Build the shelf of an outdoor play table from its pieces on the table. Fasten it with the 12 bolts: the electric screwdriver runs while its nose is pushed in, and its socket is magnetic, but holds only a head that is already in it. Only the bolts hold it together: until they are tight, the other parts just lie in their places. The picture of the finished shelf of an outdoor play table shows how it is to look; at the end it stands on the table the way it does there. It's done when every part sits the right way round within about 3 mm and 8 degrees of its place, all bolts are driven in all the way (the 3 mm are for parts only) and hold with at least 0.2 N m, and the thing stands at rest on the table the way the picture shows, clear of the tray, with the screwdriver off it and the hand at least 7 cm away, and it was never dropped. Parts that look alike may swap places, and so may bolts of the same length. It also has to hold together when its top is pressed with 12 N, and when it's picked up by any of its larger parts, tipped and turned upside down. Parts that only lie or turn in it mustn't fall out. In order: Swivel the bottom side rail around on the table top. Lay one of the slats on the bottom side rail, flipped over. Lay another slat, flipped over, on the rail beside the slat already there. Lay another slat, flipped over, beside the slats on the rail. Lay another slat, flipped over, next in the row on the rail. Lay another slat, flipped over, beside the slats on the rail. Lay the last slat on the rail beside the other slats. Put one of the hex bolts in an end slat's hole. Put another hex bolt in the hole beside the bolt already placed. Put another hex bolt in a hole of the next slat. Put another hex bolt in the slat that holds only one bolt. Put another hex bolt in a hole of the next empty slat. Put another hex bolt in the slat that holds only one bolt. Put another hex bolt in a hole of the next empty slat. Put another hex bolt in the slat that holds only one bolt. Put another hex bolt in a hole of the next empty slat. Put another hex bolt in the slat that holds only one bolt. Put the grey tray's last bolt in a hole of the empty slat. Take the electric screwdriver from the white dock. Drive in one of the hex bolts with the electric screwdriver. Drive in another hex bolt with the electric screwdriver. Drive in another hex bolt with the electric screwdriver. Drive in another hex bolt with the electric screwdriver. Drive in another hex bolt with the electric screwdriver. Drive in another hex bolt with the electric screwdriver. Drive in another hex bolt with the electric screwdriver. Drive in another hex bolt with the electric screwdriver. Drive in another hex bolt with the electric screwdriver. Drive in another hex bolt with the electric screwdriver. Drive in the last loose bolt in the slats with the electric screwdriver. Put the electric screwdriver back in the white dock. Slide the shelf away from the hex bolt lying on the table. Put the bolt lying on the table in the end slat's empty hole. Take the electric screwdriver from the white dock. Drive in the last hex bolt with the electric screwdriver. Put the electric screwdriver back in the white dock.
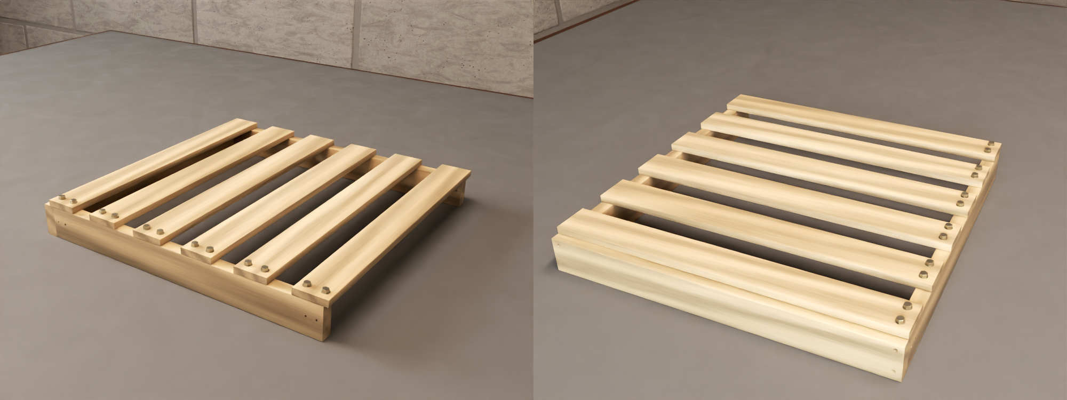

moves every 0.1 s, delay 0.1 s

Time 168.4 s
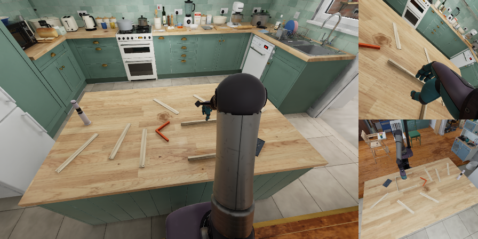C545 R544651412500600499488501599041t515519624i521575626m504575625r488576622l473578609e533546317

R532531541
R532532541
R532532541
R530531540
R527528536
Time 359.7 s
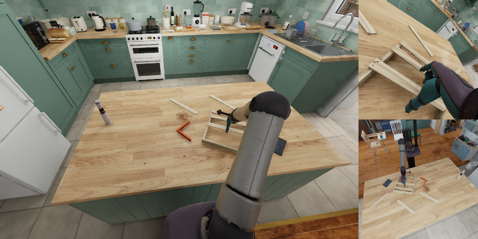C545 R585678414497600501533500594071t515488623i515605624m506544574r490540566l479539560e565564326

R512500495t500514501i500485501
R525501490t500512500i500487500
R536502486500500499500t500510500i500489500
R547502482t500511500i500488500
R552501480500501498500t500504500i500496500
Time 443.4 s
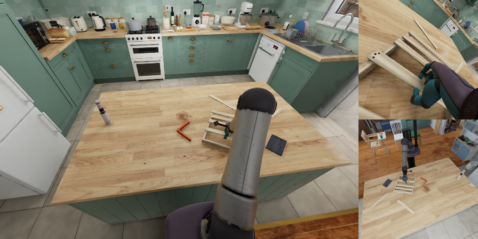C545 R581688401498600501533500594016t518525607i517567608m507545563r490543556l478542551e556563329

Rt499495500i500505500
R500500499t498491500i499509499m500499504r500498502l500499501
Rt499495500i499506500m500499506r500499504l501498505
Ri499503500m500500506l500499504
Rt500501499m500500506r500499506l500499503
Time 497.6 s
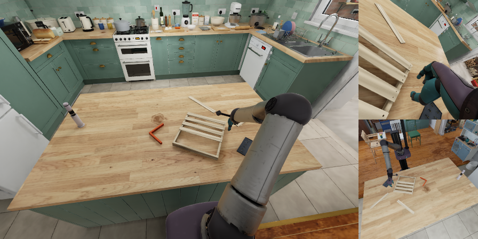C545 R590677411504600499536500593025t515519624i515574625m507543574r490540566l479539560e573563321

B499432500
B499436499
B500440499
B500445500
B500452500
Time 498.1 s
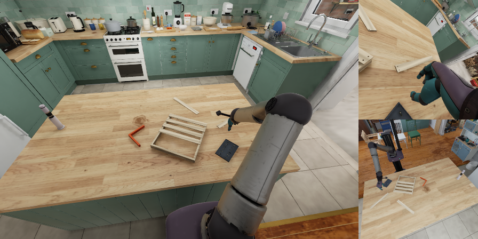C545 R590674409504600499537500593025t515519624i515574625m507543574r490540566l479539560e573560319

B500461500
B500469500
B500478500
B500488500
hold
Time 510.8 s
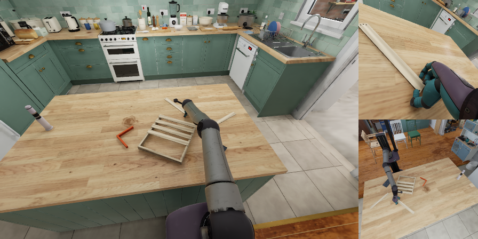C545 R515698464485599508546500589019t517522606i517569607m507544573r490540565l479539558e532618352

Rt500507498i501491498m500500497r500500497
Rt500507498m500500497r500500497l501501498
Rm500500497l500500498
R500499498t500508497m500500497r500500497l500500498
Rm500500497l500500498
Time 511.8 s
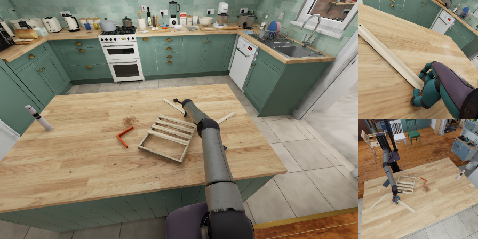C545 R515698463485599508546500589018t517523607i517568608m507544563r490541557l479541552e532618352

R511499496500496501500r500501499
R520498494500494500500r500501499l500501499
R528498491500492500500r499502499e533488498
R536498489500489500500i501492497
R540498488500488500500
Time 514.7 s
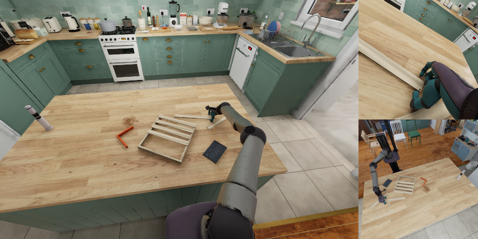C545 R560698451483599499498501600029t516516607i517577608m507543568r490541559l478540554e577618340

Ri499500500m500500505r500500504l500500503
Rm500501504r500501503l500500503
Rr500500502
Rr500500502l500500502
Rl500500502
Rr500499501
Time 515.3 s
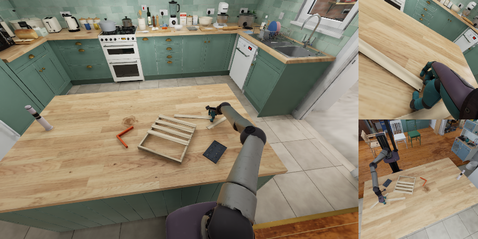C545 R560698451483599499498501600029t516516607i516577608m507544574r490541565l478539559e577618340

Rr500499501
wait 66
R500498499
R500495499
R500489499e503498498
R500480499
R498472499t500501500i500499500
R494467499t500504500i501496499m500500499r500500499l500500499
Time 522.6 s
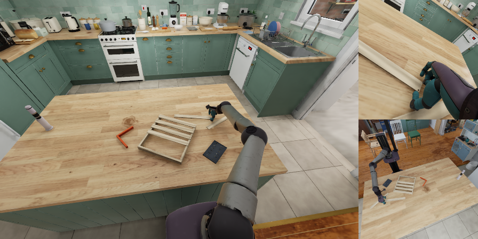C545 R561693451483599499498500600029t516516607i516577608m507544574r490540566l479539560e578615339

R487465499500501498500t500507499i501493498m500500497r500500497l501500497
R475467500500502497500t500501500i500500499m500500501r500500501l501500500
R463471502500503495500t500498500i499503501r500500501l500500501
R451479503500504493500
R445485504500505492500
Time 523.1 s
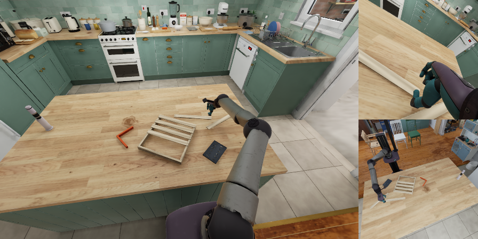C545 R553681452486599500500500600025t516520607i516575607m507544574r490540566l479539559e575605340

R442494504500505492500e453481515
R446501503500504492500
R456510502500503493500
R468513501500503495500
R481514500
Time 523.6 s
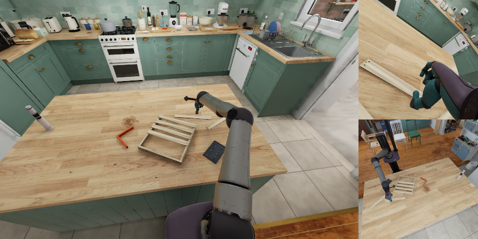C545 R529680454499600500507500600027t516518607i516576608m507544575r490540566l479539560e553597347

R492511499
R498506499
hold
R500500499
hold
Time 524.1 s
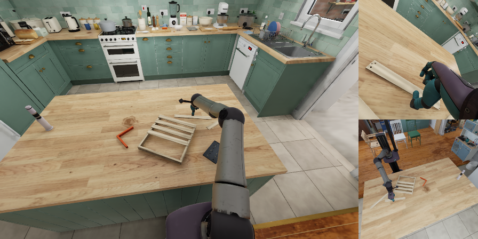C545 R526684454500600500509500600027t516518607i516576608m507544575r490540566l479539560e551598348

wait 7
R500501499
R500504499
R499509499
R498515499
R497520498
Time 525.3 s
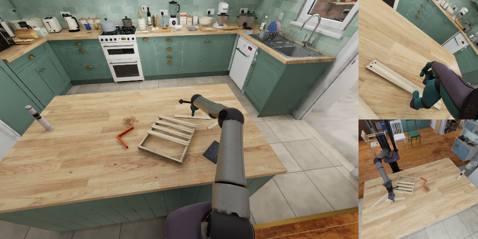C545 R525686454500600500509500600027t516518607i516576608m507544575r490540566l479539560e550600348

R498524498
R498524499
R499520499
R500516499
R500511499
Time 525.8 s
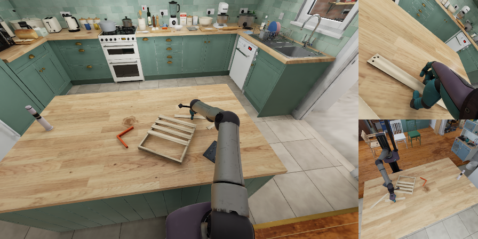C545 R524695454500600500509500600027t516518607i516576608m507544575r490540566l479539560e548605349

R501508499
R500505499
R501502499
hold
hold
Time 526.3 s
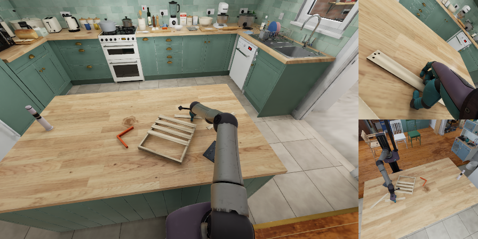C545 R524699454500600500509500600027t516518607i516576607m507544575r490540566l479539560e548607350

hold
hold
hold
hold
hold
R500499499
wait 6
Rt501504500i501495501
Rt501505500i501495500
Ri501495500
Ri500495500
Ri500495500
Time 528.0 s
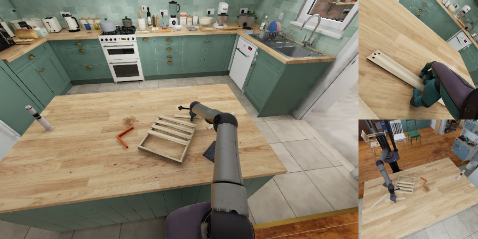C545 R524699454500600500509500600019t517523607i517570608m507544575r490540566l479539560e548607350

Rt500501500i501495500
Rt500503500i500501500
Rt500503499i501497499m500500499
Rt500506497i501493497m500500497r500500497l500500497
R501499499t501509496i502489495l501500497
Rm500500497r500500497e502504500
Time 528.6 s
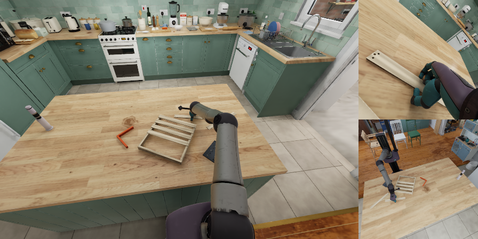C545 R524699454500600500509500600016t517524606i518567608m507544572r490540564l479539557e548607350

Rt501511496i502488495m500500497r500500497l501501498
Rm500500497l501500498
Rm500500497r500500497l500500498
Rm500500497r500500497l500500498
Rm500500497l500500498
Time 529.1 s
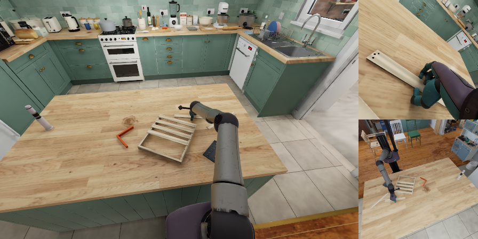C545 R525698454500600500509500600016t517525607i518567608m507544568r490540560l479540554e548607350

Rm500500497r500501497l500501498
Rm500500497l500501498
Rm500500497
Rm500501498r500501499l500501499
hold
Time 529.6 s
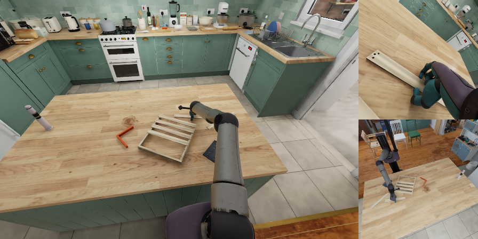C545 R525698454500600500509500600016t517525607i518567608m507544563r490541557l479541551e548607350

Rr500502499
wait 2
R500497499
R500493499
R500485499
R500477499
R499470497
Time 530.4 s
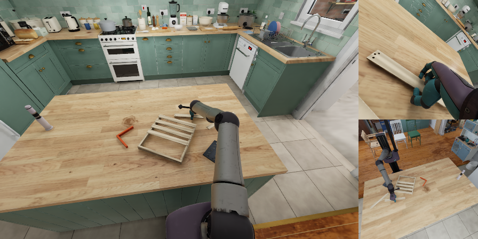C545 R525694454500600500509500600016t518525607i518567608m507545563r490543556l478541551e549604349

R496467494
R490468486500501500500
R482472476500502500500e497463490
R475476466500503500500
R471480458500504500500
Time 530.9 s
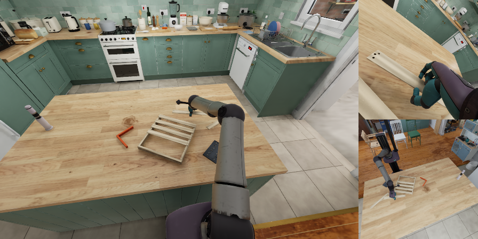C545 R520682448500600500510500599016t518525607i518567608m507545563r490543556l478541551e549593346

R468482454499504499500
R467483452499505500500
R467484452499505500500e476462481
R467485452500505500500
R467487452500504500500
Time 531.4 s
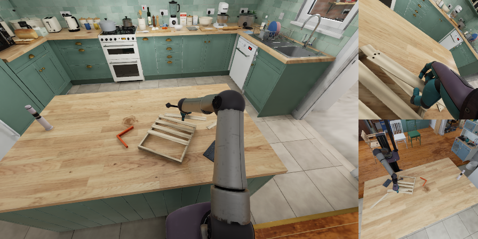C545 R506675429500600500517500598016t518525607i518567608m507545563r490543556l478541551e539572338

R466489452499504500500
R466493452499504500500e477478483
R466496452499505500500
R466499452500505500500
R466501452500505500500
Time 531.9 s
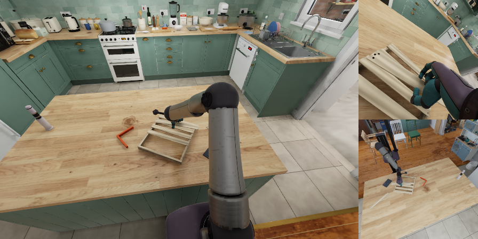C545 R489672406500600501525499597016t518525607i518567608m507545563r490543556l478541551e526559328

R466502451500504499500e477492487
R466502451499505500500
R468503453499504500500
R470506457499504500500
R476511464500503500500
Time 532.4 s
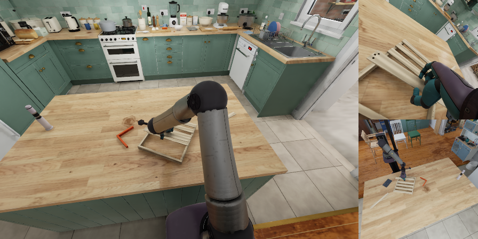C545 R474673385500600500531500595016t518525607i518567608m507545563r490543556l478541551e516555323

R483516474
R491517485500502500500
R496515493
R499510498
hold
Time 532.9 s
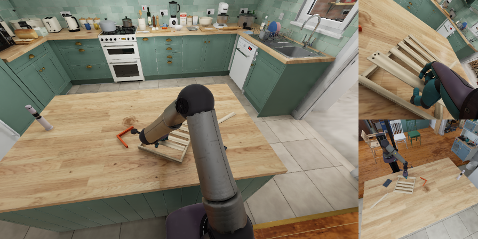C545 R469680378500600500534499594016t518525607i518567608m507545563r490543556l478541551e510558324

hold
hold
hold
hold
hold
hold
hold
hold
hold
hold
hold
hold
hold
R501499499
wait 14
Ri501488496
hold
hold
Ri502488495
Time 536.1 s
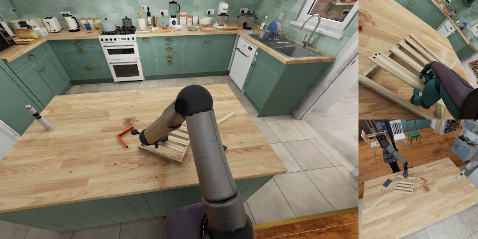C545 R469680378500600500534499594016t518525607i517567608m507545563r490543556l478541551e509558324

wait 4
R501500499
R501504499500499501500
R501509498
R501514498501499502500e498508508
R501517498
R501517498
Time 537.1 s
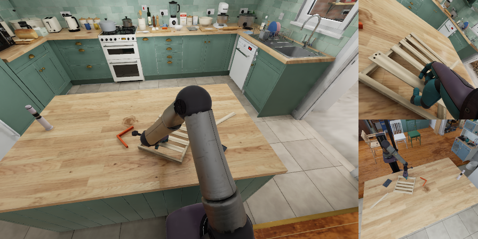C545 R469684378499600501533500594016t518525607i517567608m507545563r490543556l478541551e509561326

R501515499500500501500
R500511499
R501508500
R501505499i502488494
hold
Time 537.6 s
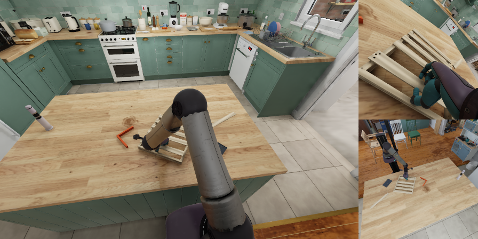C545 R469690378498600501533500594016t518525607i517567608m507545563r490543556l478541551e507564328

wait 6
Rt500505498i501494498
Rt499500500i500499500
Rt500498500i500502500
Rt499495500i499504500
Rt499491501i499509499m500499503r500499502l500499501
Rt498494500i499508499m500499507r500497503l501497503
Rt499498499i499504499m500498507r500498506l500498505
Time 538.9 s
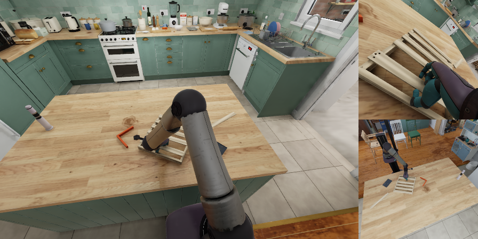C545 R469690378498600501533500594024t517520607i517572608m507545563r490542556l478541551e507565328

Rt500501499m500500506r500499504l500499503
Ri500499500m500500505r500500503l500500502
Rr500500502l501500502
Rr500500502
Rr500500502l500500502
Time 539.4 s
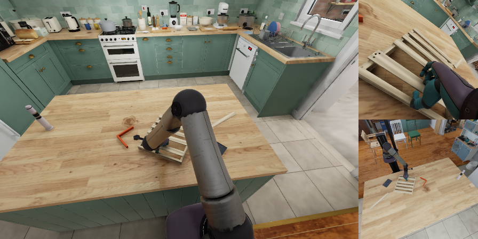C545 R469690378498600501533500594027t516518606i516576607m507543574r490540564l479539557e507565328

Rr500500502l500500502
Rr500500502
hold
Rl500500501
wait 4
R501496499
R501492499
R501485500
R501481500
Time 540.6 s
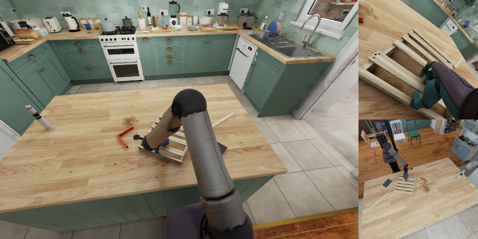C545 R469689378498600501533500594027t516518606i516576607m507543574r490540566l479539560e507564328

R501479500
R501480499
R501484499
R501489499
R501494499
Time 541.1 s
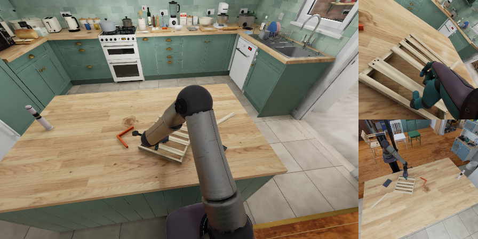C545 R469681378498600501533500594027t516518606i516576607m507543574r490540566l479539560e510558324

hold
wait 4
Rt500500502i499501503
Rt501495509i498508511
Rt502485516i499519516
Rt499476514i500525512
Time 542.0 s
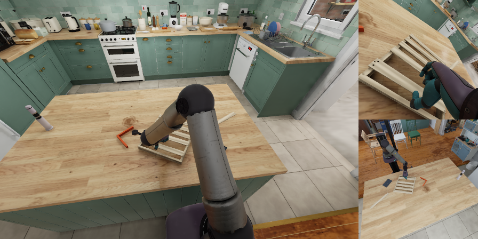C545 R469680378498600501533500594033t517515613i514582616m507543574r490540566l479539560e510558324

Rt498478507i501519504
Rt500486501i501509499
Rt499494500
Rt499497500
hold
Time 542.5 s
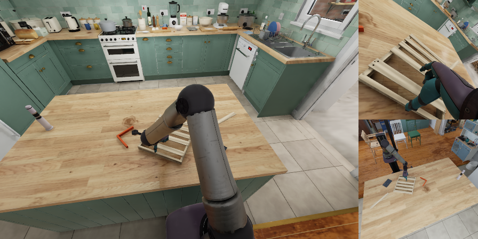C545 R469680378498600501533500594070t516489623i515605623m507543574r490540566l479539560e510558324

hold
R503499498t500510501i500482502
R509500496t500516501i500481502
R519500492t500515501i500484501
R532501487t500512500i500487500
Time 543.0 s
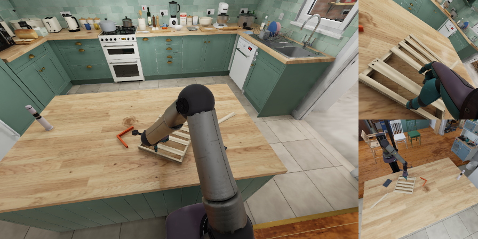C545 R470680377498600501533500594054t515498624i515591625m507543574r490540566l479539560e511558323

R543501483500501499500t500513500i500494500e516488492
R551501480t500507500i500495500
R553501478499502498500t500505500i500497500
R551501479t500503500
R544501483
